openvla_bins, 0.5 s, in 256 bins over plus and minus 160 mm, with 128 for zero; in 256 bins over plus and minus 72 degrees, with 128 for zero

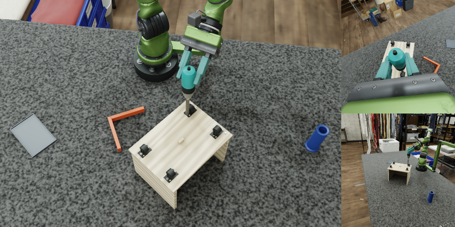R 48 -94 950, -34 93 12, -90 -36 25, 37. Camera 1108, -1 -53 -85

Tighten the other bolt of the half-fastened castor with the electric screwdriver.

128 127 127 128 128 128 74
